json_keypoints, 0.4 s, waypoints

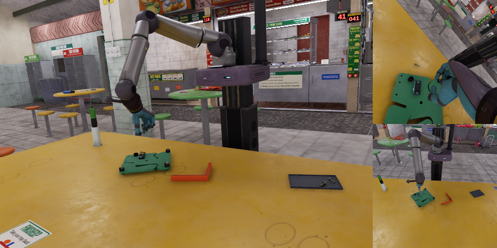R 452 -171 116, 0 1 -100, -96 -29 -1, 9, tips 18 30 106, 18 63 108, 6 44 74, -10 40 66, -22 39 59. Base. Camera 1289 724 421, -77 -60 -22, -60 80 -8
{"arm": {"points": [451.9, -172.3, 235.7, 466.0, -167.1, 115.8, 438.5, -175.5, 115.7], "thumb": [17.7, 29.7, 106.5], "index": [18.0, 63.4, 107.7], "middle": [6.4, 43.6, 74.2], "ring": [-9.6, 40.1, 66.0], "little": [-21.6, 39.2, 59.4]}, "base": [0.0, 0.0, 0.000]}

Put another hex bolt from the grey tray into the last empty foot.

{"arm": {"points": [451.4, -112.6, 231.6, 459.3, -105.6, 111.6, 443.3, -117.6, 111.5], "thumb": [18.6, 36.7, 102.5], "index": [19.8, 54.1, 103.7], "middle": [6.4, 43.6, 71.2], "ring": [-9.6, 40.1, 63.0], "little": [-20.6, 39.2, 56.4]}}
